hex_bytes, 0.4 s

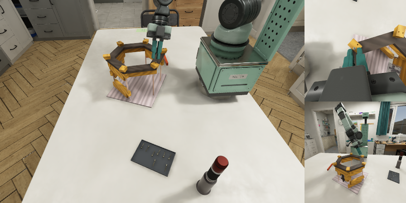R 13 354 619, -13 88 -46, -98 -18 -6, 11. Camera 584, -1 72 70, 100 1 0

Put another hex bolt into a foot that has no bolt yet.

AC881A8568317F19ABE25
